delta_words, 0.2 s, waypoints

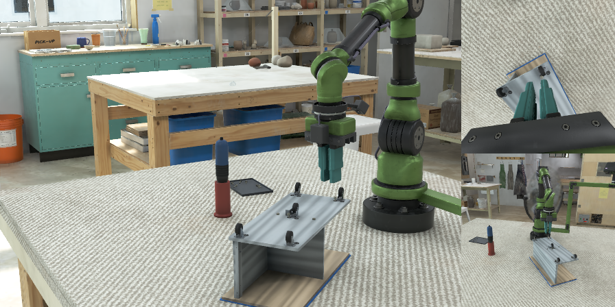R 202 361 1316, 4 100 2, 71 -1 -71, 12. Camera 540, 0 23 97, 100 2 0

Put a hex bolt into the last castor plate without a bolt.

R left 5 up 25 away 29 cw 9 tipleft 1
